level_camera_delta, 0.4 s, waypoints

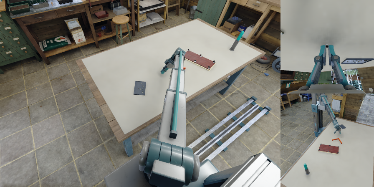R 204 870 916, -49 87 -3, 4 -1 -100, 5. Base. Camera 902, 0 79 61, 100 0 0

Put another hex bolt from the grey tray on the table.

R500503500500500500495 B500500500
